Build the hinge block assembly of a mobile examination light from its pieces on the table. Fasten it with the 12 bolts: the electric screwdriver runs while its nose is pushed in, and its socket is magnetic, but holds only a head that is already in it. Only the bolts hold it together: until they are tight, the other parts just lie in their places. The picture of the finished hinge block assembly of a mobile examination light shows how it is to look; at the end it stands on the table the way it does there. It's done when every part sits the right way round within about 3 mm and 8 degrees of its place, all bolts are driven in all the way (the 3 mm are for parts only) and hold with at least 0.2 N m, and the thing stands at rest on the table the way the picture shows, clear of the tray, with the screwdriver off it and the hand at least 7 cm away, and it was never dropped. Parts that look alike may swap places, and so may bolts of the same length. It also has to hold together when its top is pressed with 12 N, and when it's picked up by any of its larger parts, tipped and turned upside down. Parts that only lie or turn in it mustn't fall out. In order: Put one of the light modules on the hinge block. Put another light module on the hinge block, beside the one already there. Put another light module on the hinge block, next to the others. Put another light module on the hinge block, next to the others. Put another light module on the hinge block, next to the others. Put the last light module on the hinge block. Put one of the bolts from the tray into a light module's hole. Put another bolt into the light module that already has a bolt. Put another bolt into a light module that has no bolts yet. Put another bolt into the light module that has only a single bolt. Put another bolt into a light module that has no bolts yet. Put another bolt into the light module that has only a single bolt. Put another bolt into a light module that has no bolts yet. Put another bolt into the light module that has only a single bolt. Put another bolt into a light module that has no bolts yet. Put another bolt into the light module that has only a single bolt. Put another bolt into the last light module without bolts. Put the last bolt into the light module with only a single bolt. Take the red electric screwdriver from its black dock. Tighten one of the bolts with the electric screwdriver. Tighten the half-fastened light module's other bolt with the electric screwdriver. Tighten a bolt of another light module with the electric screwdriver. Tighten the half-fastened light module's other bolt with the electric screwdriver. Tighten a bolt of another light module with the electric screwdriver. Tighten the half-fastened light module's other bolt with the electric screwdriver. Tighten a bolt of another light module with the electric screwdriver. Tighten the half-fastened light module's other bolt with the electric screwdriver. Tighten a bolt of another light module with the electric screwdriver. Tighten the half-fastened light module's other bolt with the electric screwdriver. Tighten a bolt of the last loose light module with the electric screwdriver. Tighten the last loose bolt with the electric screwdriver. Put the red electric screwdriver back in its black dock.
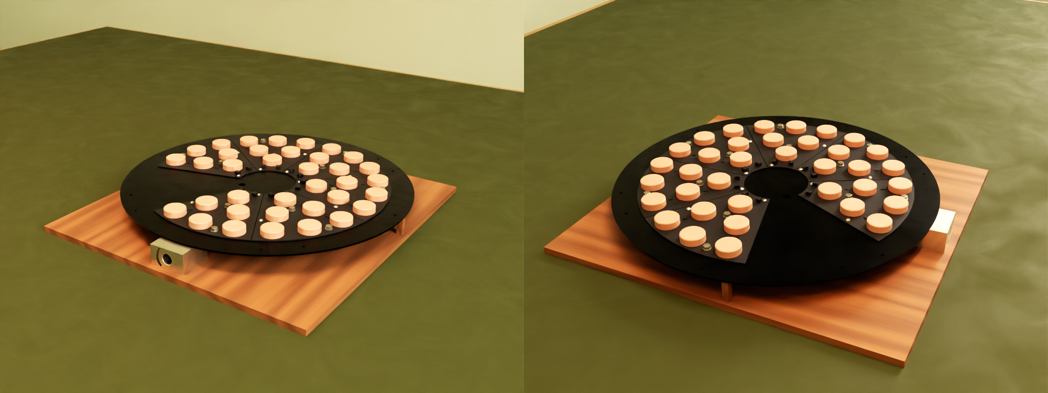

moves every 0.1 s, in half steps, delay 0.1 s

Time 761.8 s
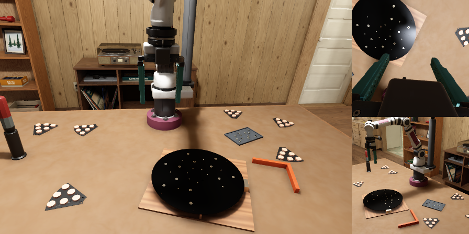C528 R492560382499600500401499483080

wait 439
R494502500500496500500
R482510497500488500500
R466524494500476500494
R448544494500464500500
R434560492500456500490
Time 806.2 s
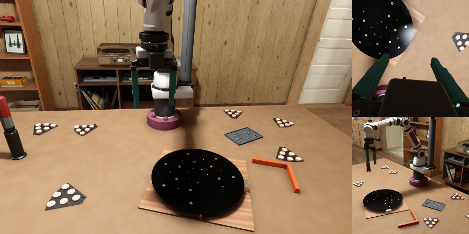C528 R486563381500600500404500470080

R426568491499452502500
R422572489499452502500
R423572488499452502500
R423572483499452502497
R424572479497454501507
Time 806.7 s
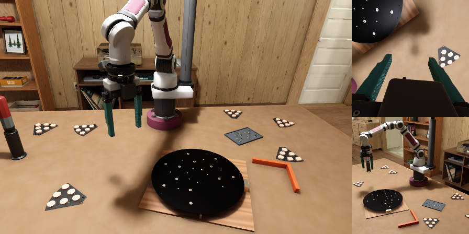C528 R466582378500600501427500432067

R426570476497458501500
R426570476497460501500
R423572477497460503500
R422572474497462503500
R422572474499464502500
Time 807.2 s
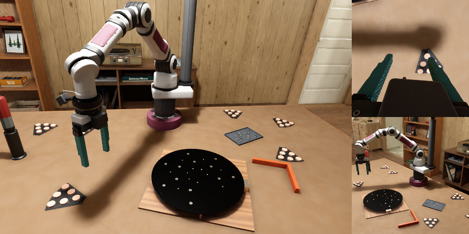C528 R446602372500600500458500409067

R422572479499464502500
R431568484497470503500
R449560488497478503500
R468552489497486503500
R486544492
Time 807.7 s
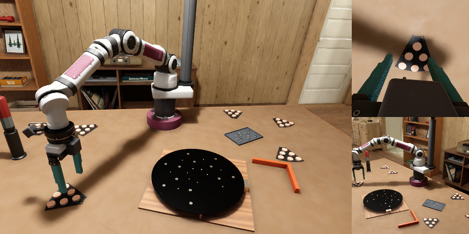C528 R430620367500600500484500401067

R495530496
R499514497
hold
R501500498500500500500
hold
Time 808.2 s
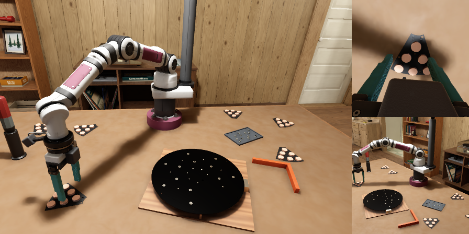C528 R428625366499600499485499401067

hold
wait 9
R494504498
R485514489
R483522489
R488524493
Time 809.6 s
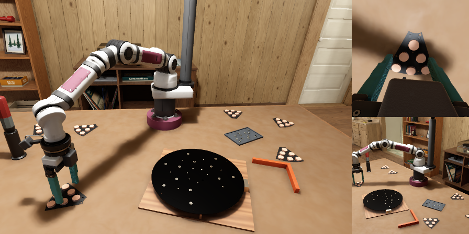C528 R427627365500600500485500401067

R494518498
R498510499
hold
hold
hold
hold
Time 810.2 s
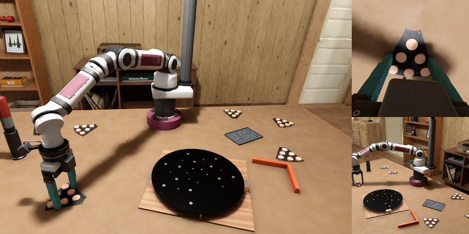C528 R426630364500600500485500401067

R500498500500500500482
hold
R500500500
hold
hold
hold
R500500500500500500490
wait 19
R500492500
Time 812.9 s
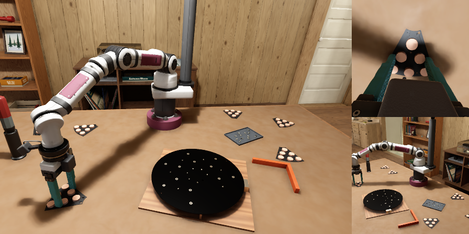C528 R426630364500600500485500401056

R500472500
R507452499500498500500
R522442498500492500500
R546446498500482500500
R577462497503472499500
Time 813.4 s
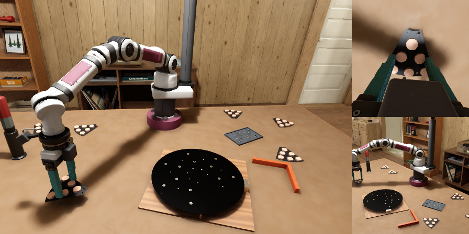C528 R429620364499600499489499401056

R596476498503464499500
R602484499501458498500
R604488500501456498500
R606492500501456498500
R605492502501456498500
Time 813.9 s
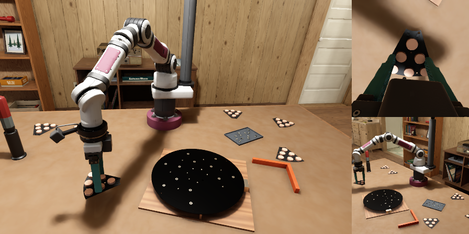C528 R455614363499600499525499403056

R606492505501454498500
R606492505501452498500
R607494503501452498500
R607498503501452498500
R607502503502452496500
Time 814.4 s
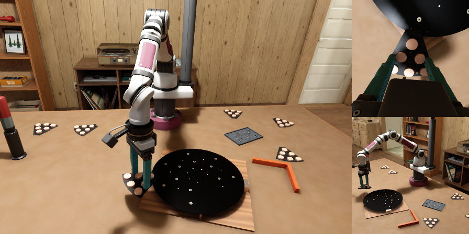C528 R484612364499600499564500423056

R607504503502452496500
R607504503501450498500
R594510502501456498500
R575522501501466498500
R552530500499476497500
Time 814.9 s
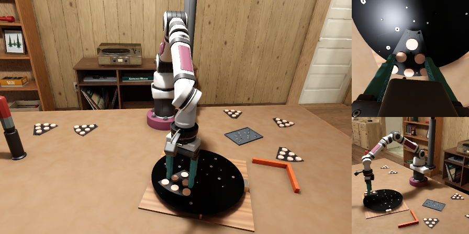C528 R511614366499600500590501456056

R526534500
R507528499
R500516500
R500504500500500500500
hold
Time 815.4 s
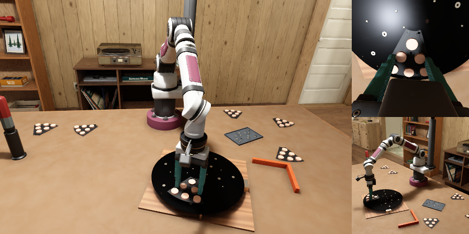C528 R516620366500600500593500463056

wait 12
R502502501
R504510502
R504516502
R502516501
R500510500
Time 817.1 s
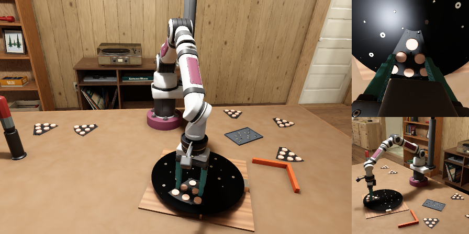C528 R516622366500600500593500463056

hold
R500504500
hold
hold
hold
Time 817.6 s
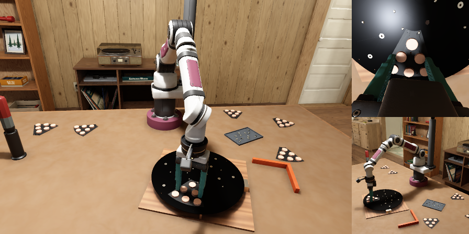C528 R516623366500600500593500463056

hold
hold
R500500500500500500514
R500500500500500500505
hold
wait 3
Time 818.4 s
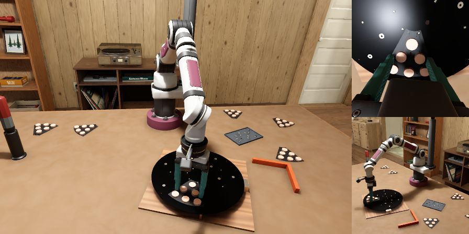C528 R516623366500600500593500463061

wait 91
R500486500
R500468500
R482456508500508500500
R456454518500518500504
R429466529500528500500
R412484535502536501500
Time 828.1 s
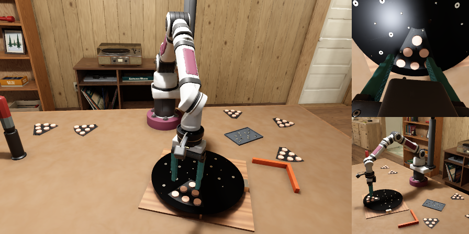C528 R512615368500600499590499457061

R403496542502540501500
R404496549502542501500
R406494554502544501500
R407496557501544503500
R408496560503546503503
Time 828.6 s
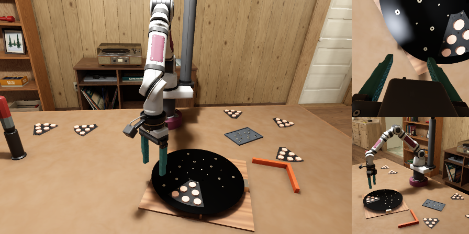C528 R487612379501600499569498427065

R411496565504548502500
R411496565502550501500
R412498566502552501500
R414498562503554503500
R415500558503554503500
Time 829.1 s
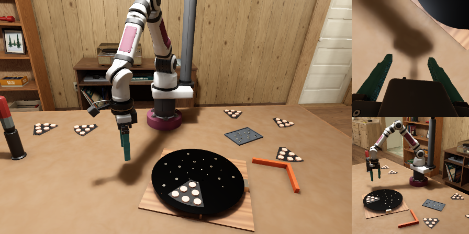C528 R462611396501600498530498405068

R416500556504554502500
R416502556504554502503
R415502554501554503500
R413502548501554503500
R409504547503554503496
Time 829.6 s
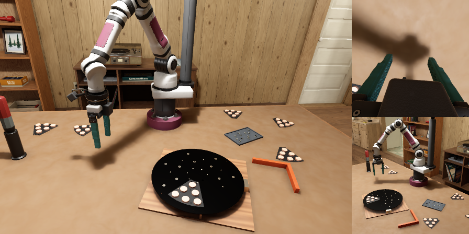C528 R439611411501600499480499402070

R407506546504554502500
R402508544501552503500
R398508542501550503500
R397508544501548503500
R401508546501546503500
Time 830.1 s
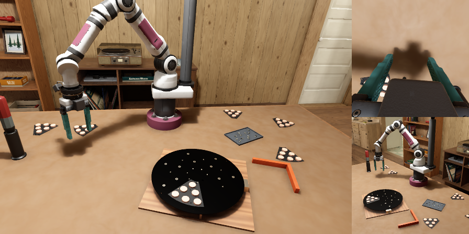C528 R413612423500600499436500423066

R404510549501544503500
R406510550501542503500
R406510554503540503500
R408512560503540503500
R409512562501540503500
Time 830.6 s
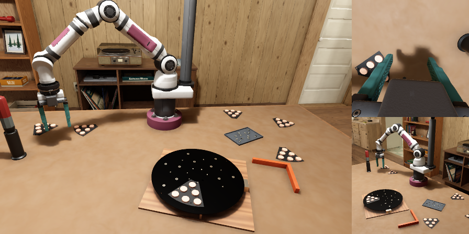C528 R387615436500600500411500454066

R411510565501538503500
R416510567501536503500
R419510570501534503500
R434518561501528503500
R450528547501522503500
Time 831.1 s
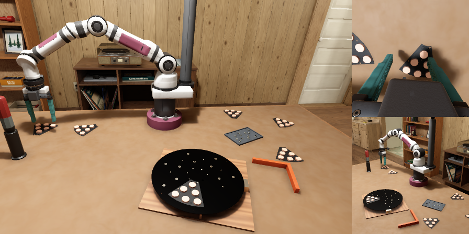C528 R365617454500600500401500487066

R471534527501514503500
R489534511
R497526503
hold
hold
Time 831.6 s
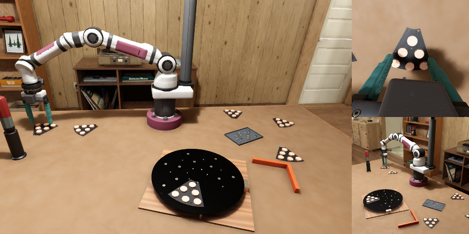C528 R358625461500600501400500498066

hold
hold
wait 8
R501506498
R499520497
R498526499
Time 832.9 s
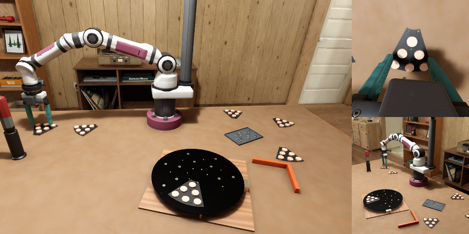C528 R358626461499600501400499497066

R500524500
R500516500
hold
hold
R500500500500500500483
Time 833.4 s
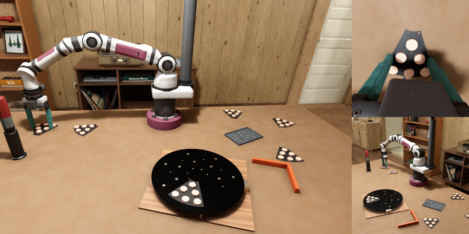C528 R358630460499600501400499497066

hold
hold
hold
hold
hold
R500500500500500500490
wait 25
R500496500
R500478500
R503456497
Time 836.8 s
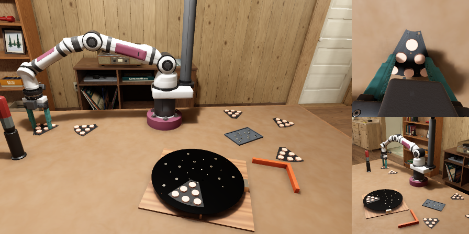C528 R358630460499600501400499497056

R516444487500496500500
R534444475501490498500
R557462456499484497500
R576480441499478497500
R588488434501476498500
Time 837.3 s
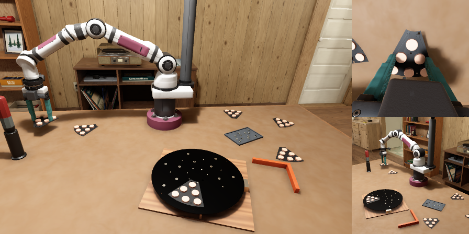C528 R365618455498600500400498491056

R591492436501474498500
R595492442499472497500
R598490445500472496500
R600488451500472496500
R603488456499472497500
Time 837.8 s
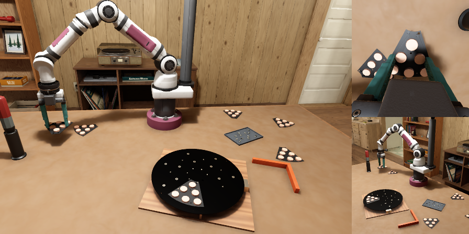C528 R389615439498600501406498467056

R604490458499470497500
R607492462500468496500
R606494464500466496500
R605494465501464498500
R607494466501462498500
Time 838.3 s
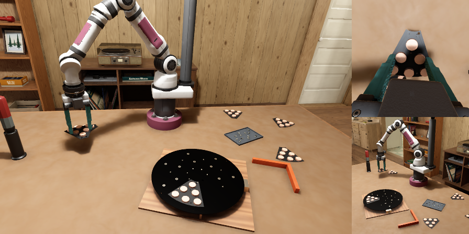C528 R417612427498600500419499441056

R608494464499458497500
R606496459500456496500
R603498454500456496500
R602500447499454497500
R600500442499452497500
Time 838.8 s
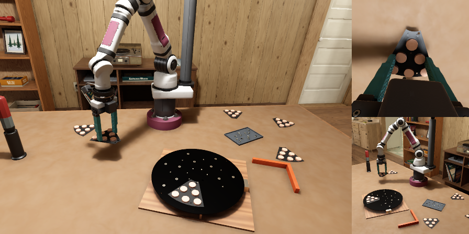C528 R445611417498600501447499415056

R595502438500454496500
R590504433498456495500
R589504431497458497500
R590506433497460497500
R589506435499462497500
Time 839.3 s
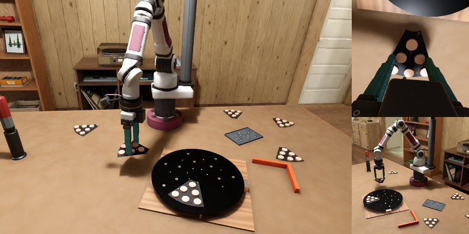C528 R471612400498600500486500401056

R591506438499462497500
R593506441497464497500
R593510448497468497500
R580516457499474497500
R561524467499480497500
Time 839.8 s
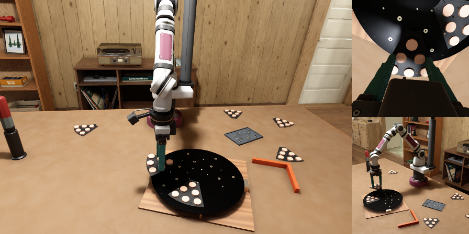C528 R495613384498600500519500402056

R534530481499488497500
R514532493
R503520497
R500506500498500499500
hold
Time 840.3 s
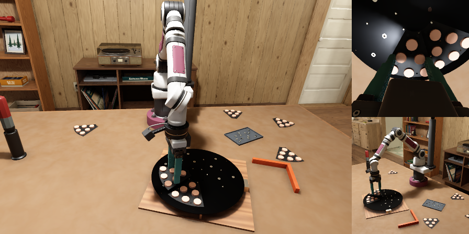C528 R504620379499600500529500404056

hold
hold
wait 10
R500506500
R501514498
R501516498
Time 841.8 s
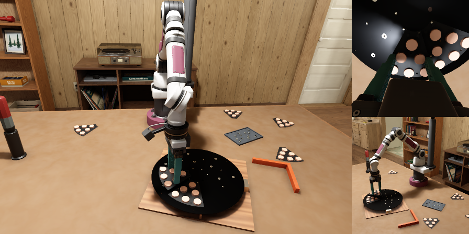C528 R504621380500600499529499404056

R500514500
R500508500
hold
hold
R500504500
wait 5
R498504499
hold
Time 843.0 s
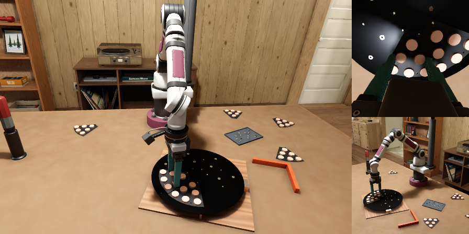C528 R504623379500600499529500404056

hold
hold
hold
R500502500
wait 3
R500500500500500500514
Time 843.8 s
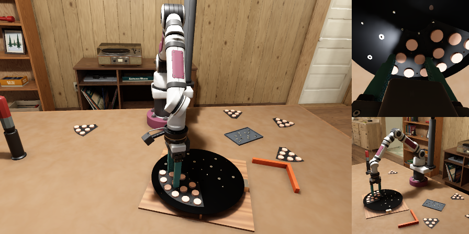C528 R503623379500600499529499404056

R500500500500500500505
hold
hold
hold
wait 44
R500494500
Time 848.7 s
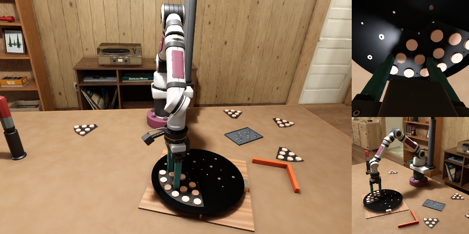C528 R504623379500600499529499404061

R500476500
R490458502500504500500
R466452510500518500500
R439458518502532501505
R415474521502544501500
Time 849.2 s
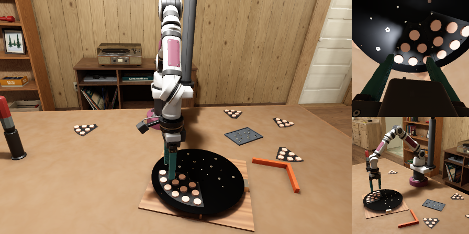C528 R498615381500600499520499402061

R402488527502552501500
R400494532502556501497
R405496536502554501500
R407496542501554503500
R408496544501556503500
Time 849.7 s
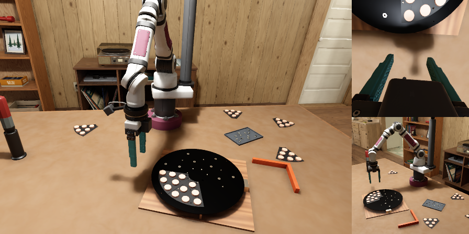C528 R473612389500600499472499404063

R411496548501556503500
R416496552501554503500
R420498558502554501500
R422500559502554501503
R427502561503554503500
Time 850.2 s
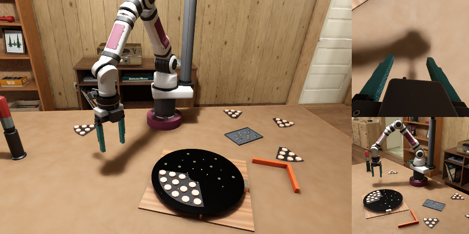C528 R449610403500600499429499430063

R430502564503556503500
R433504563502556501500
R435508562502554501500
R437508565504554502500
R438508565504554502500
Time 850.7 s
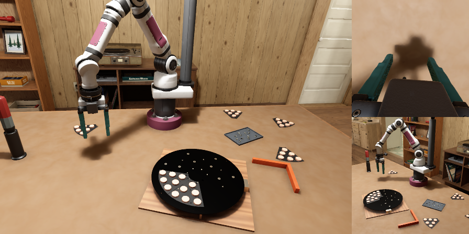C528 R431612421500600499403500474066

R442510567501554503500
R444510568501556503500
R447510571502556501500
R450512574504554502500
R453514578504554502500
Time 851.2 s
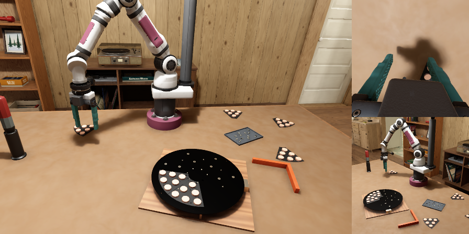C528 R416614439500600499403500524066

R455514579502556501500
R458514580502554501500
R464516576504550502500
R475524561504540502500
R482532543502530501500
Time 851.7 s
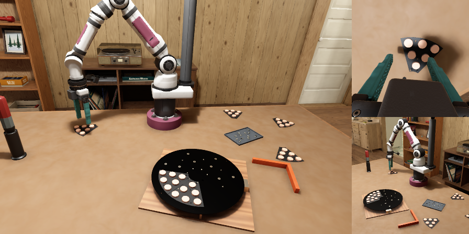C528 R406618460500600500425500567066

R489536521
R495532507501504503500
R500518500
hold
R500500500
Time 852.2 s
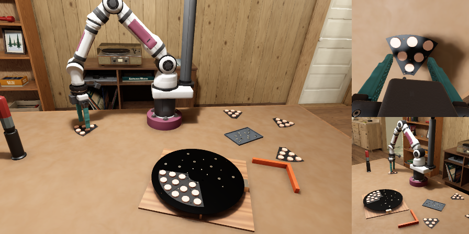C528 R404625464500600500432500574066

hold
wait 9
R500508500
R499520502
R499524502
R498522499
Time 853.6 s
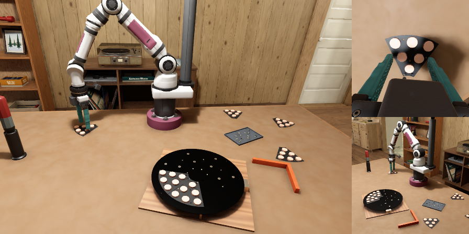C528 R404627464500600500432500574066

R500514500
R500506500
hold
hold
R500500500500500500483
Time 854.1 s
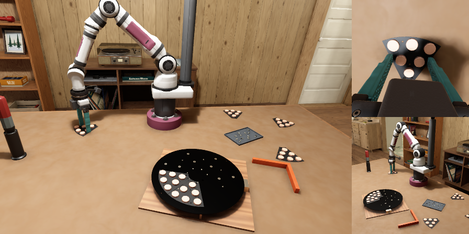C528 R404630464499600500432499574066

hold
hold
hold
hold
hold
hold
R500500500500500500490
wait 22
R500492500
R500474500
